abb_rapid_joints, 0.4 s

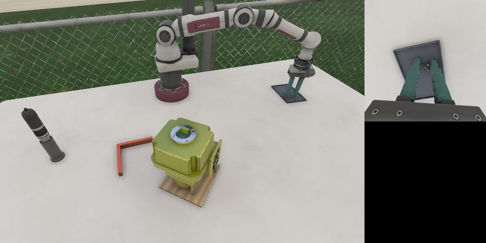R joints -69 72 42 -22 77 -111, 197 524 20, -1 0 -100, -36 -93 1, 22. Camera 866 -125 561, -74 15 -65, 22 97 -4
MoveAbsJ [-69.3,72.4,42.3,-22.1,77.4,-111.4], vmax, fine, tool0;
g_MoveTo 22.0;

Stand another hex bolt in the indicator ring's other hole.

MoveAbsJ [-69.3,72.7,42.5,-21.8,76.6,-111.2], vmax, fine, tool0;
